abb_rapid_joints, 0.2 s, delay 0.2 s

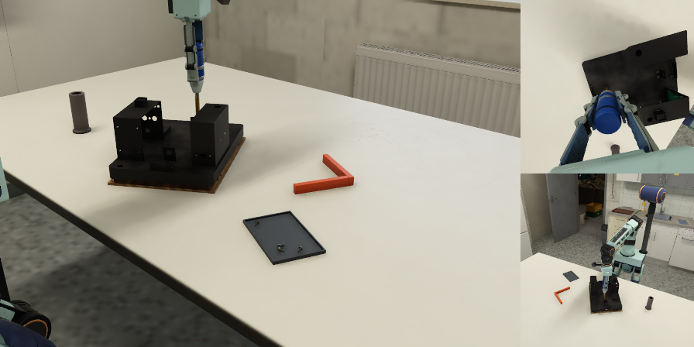R joints -24 43 -36 75 25 70 44, 615 27 191, 0 0 -100, -84 -54 0, 36. Torso joints 305. Base. Camera -203 -953 514, 66 62 -42, 69 -73 0
MoveAbsJ [-23.8,43.0,-35.6,75.1,25.2,69.7,44.0], vmax, fine, tool0;
g_MoveTo 35.7;
Set_torso [304.6];
Set_base [0.0,0.0,0.0];

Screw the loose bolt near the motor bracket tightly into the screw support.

MoveAbsJ [-24.0,39.6,-36.4,77.1,23.8,70.8,43.3], vmax, fine, tool0;
g_MoveTo 1.0;
Set_base [0.0,-0.2,0.0];
